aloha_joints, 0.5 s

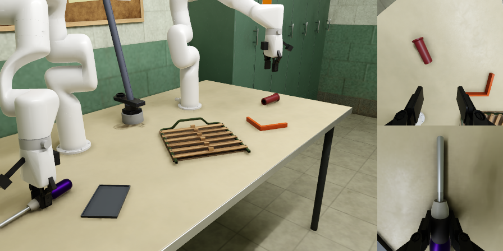R joints -36 4 -4 154 -12 18 51, 338 -570 27, 2 -10 -99, -99 -17 0, 30. L joints -20 -12 -15 131 -3 60 26, 388 569 218, 1 0 -100, 86 -51 0, 60. Camera 1127 -812 512, -64 68 -37, 73 68 -2
[-0.357, -0.209, -0.257, 2.285, -0.061, 1.053, 0.459, 0.67, -0.628, 0.074, -0.077, 2.687, -0.209, 0.307, 0.890, 0.34]

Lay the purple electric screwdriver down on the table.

[-0.357, -0.209, -0.257, 2.286, -0.061, 1.053, 0.459, 0.67, -0.626, 0.073, -0.077, 2.689, -0.211, 0.307, 0.893, 0.63]
